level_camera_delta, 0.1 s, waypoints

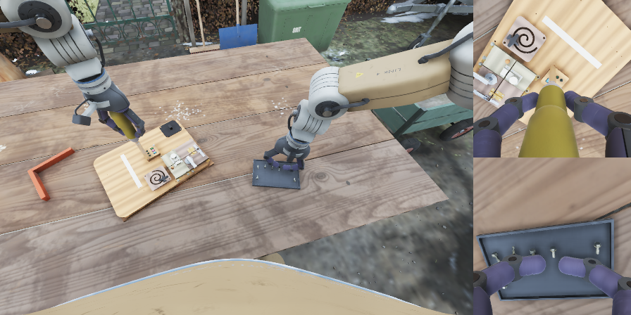R 139 554 319, -11 99 3, 95 12 -28, 12, tips 0 -14 130, 0 14 131. L -284 410 344, 0 100 0, -98 0 19, 22, tips 0 19 145, 0 -20 146. Base. Head 0 57. Camera 572, 0 84 54, 100 0 0

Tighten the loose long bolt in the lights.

R500500501500500500499t500500500i500500500 L500501501500499501485t500469484i500543474 B500500500 E497500
